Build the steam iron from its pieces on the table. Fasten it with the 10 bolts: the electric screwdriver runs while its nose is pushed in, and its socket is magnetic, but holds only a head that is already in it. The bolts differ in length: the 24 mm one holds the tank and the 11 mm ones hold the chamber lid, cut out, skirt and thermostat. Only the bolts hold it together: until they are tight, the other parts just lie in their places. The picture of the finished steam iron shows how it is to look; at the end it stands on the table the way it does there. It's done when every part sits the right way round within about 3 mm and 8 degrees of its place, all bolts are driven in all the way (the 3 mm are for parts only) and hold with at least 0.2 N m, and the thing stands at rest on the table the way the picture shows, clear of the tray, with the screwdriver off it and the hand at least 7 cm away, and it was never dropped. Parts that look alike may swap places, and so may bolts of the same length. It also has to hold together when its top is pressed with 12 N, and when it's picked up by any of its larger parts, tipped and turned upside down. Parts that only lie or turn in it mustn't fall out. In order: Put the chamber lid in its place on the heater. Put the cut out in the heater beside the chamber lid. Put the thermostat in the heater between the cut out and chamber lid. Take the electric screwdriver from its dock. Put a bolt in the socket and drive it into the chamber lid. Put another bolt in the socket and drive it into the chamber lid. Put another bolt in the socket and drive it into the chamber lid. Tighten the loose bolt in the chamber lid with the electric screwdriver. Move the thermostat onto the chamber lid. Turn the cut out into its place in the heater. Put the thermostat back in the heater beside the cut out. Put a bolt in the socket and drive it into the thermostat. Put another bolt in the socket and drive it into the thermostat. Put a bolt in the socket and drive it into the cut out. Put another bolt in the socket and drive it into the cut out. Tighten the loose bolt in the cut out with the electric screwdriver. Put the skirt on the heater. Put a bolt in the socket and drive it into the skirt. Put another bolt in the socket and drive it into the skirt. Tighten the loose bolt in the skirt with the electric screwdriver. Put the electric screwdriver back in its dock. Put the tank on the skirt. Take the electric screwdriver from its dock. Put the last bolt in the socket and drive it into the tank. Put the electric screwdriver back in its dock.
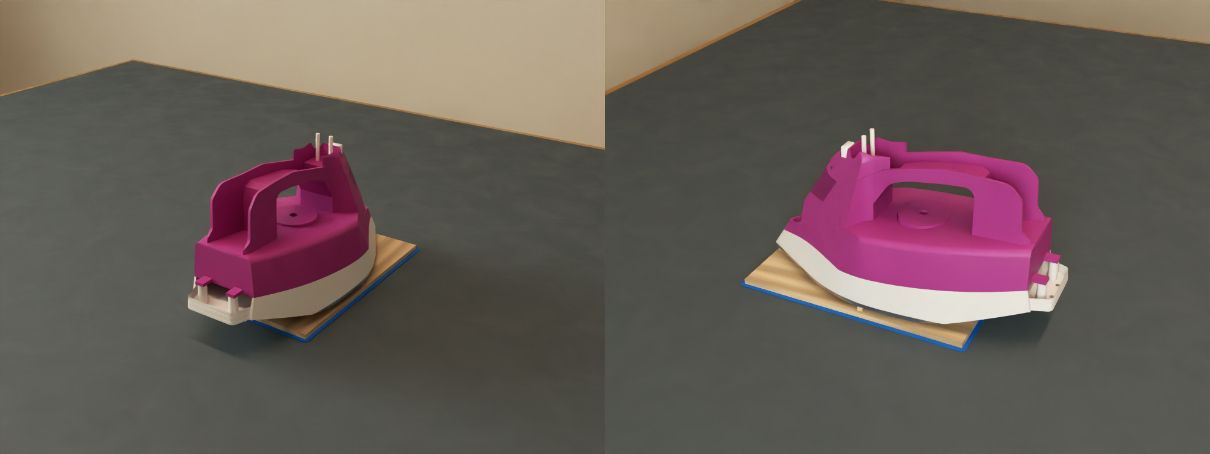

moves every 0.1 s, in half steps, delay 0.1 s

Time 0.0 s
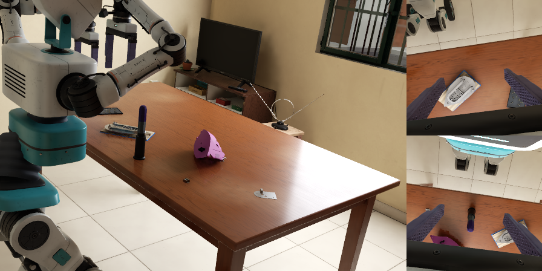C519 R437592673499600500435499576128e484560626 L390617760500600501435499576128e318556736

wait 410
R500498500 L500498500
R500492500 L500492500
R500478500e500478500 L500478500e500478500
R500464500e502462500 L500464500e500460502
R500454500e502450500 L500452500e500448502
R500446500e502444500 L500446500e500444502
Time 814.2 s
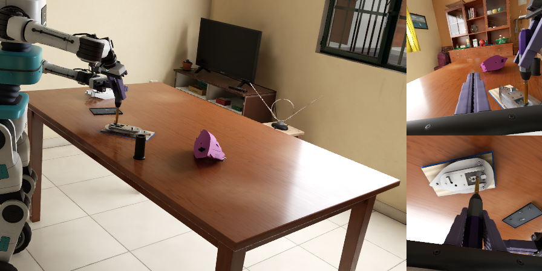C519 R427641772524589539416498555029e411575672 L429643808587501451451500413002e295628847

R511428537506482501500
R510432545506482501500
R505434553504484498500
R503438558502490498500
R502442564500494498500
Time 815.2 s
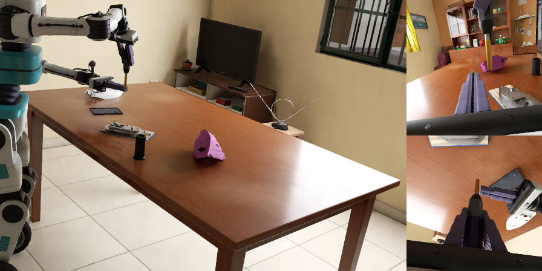C519 R429608801517588544408497539029e412558697 L429643808587501451451500413002e295628847

R496472542498504498500
R498482524
R499492510
R500496502500500500500
hold
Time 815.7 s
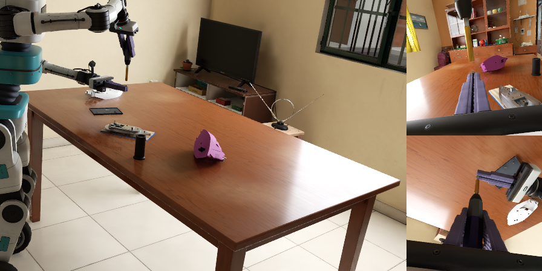C519 R429602811519589542409499542029e409554709 L429643808587501451451500413002e295628847

hold
hold
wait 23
L500498500500500498509
L502490498
L502482498
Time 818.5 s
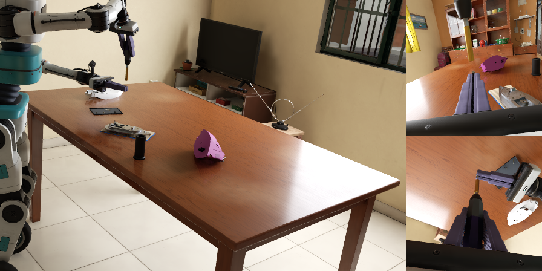C519 R429602811518589542409499542029e409554709 L429643808587500451451500413002e295628846

L502476498
L500478498500502500509
L500484500500500500509
L500488500500500500500
L500492498500500500509
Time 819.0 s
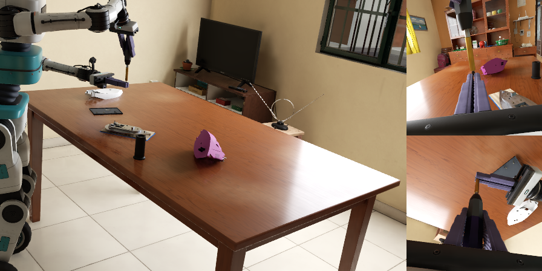C519 R429602811518589542409499542029e409554709 L429638808587500451451500413003e296626850

L500490498
L500488498
L500486500500500498509
hold
L500492500
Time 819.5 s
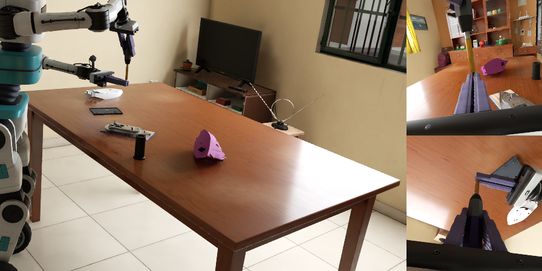C519 R429601811519589542409499542029e409553709 L429637807587501451451500413003e296625851

hold
L498494502
hold
hold
L498494500
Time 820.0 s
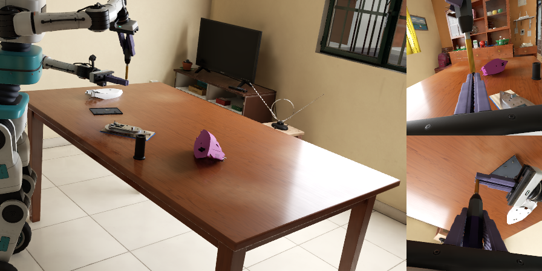C519 R428601811518589542409499542029e409553709 L429636808587501451451501413003e296624852

hold
hold
L500496500
hold
hold
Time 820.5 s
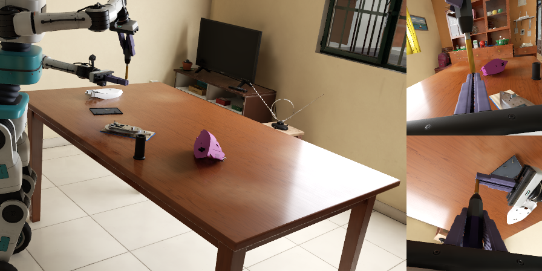C519 R428601811518589542409499542029e409553709 L429636808587501451451501413003e295624852

L500496500498500500490
hold
L500494500
L498490500
L498486500
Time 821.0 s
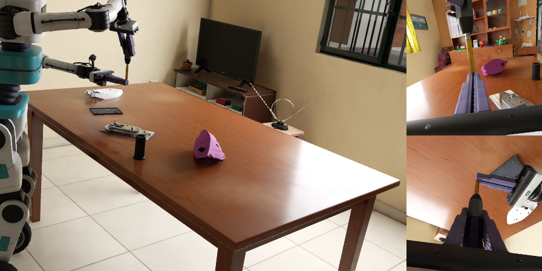C519 R429601811519589542409499542029e409553709 L429636808587501451451500413002e295624852

hold
L498490500
hold
L498494500
L498494500
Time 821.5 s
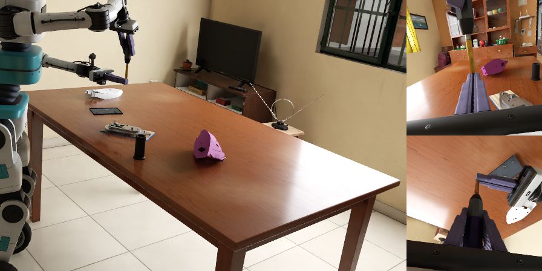C519 R428600812518589543409499541029e409553709 L428635808587502451451500413002e295623854

L498498500
L498504498
L498508498
hold
hold
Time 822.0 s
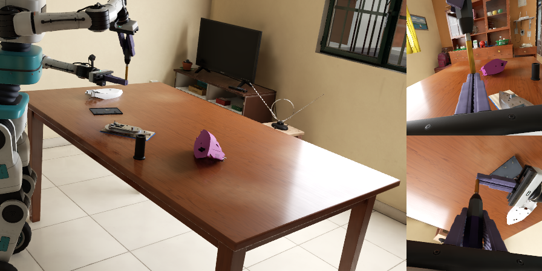C519 R428601811518589542409499542029e409553709 L428636808587501451451500413002e295624852

hold
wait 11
L500498500
L500508498
L498518498
L498526500
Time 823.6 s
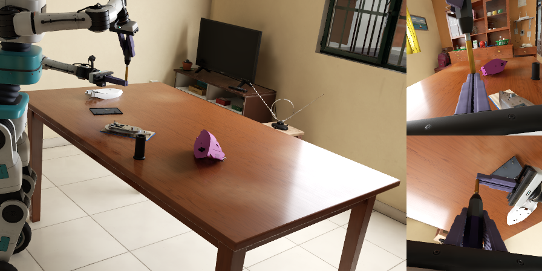C519 R428602811518589542409499542029e409553709 L428637808587500451451500413002e295625851

L498528502
R498496500500500500500 L500518500
L500508500
hold
R500498500
hold
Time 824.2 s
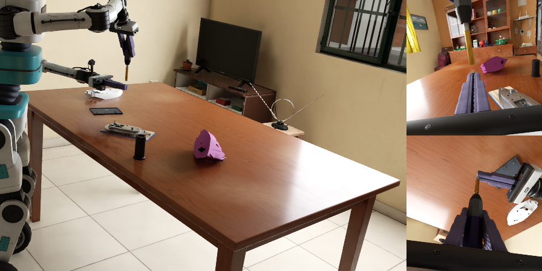C519 R429602811518589542409499542029e409554709 L428642808587500451451500413002e295627847

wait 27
L500500500500500500509
L502492498
L504484496
L504482496
L502486500500500500509
L502488502500500500509
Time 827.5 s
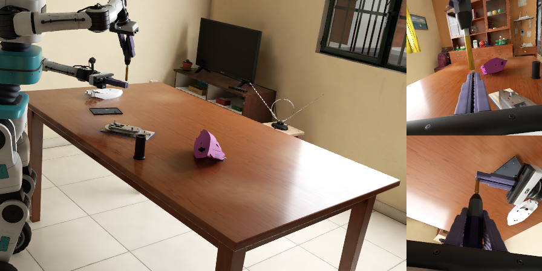C519 R429602811518589542409499542029e409554709 L429639807587501451451500413002e295626849

L500488500
L500490498500500498509
L500490498
L500490500
L500490500
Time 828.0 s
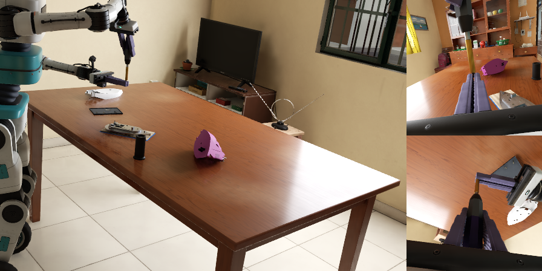C519 R429601811518589542409499542029e409553709 L429637807587501451451500413003e295625850

hold
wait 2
L498494500
hold
R500506500
hold
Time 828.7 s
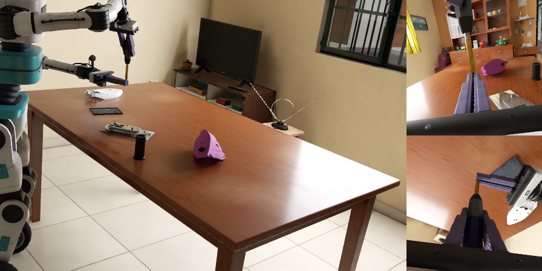C519 R428601811518589542409499542029e409553709 L429636808587501451451500413003e295625851

L500496498500502498509
hold
hold
L500496500
L500496500498500500490
